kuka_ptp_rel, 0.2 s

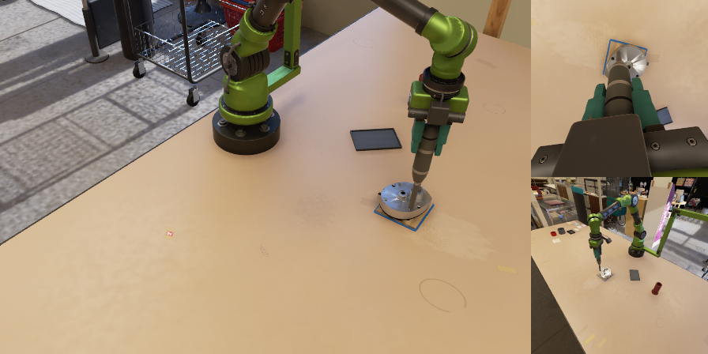R joints 10 25 13 82 -31 87 39, 462 -6 203, 0 -1 -100, -87 -49 0, 31. Camera 749 -820 841, -48 57 -66, 77 64 0

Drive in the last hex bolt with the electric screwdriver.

GRIP(0.4)
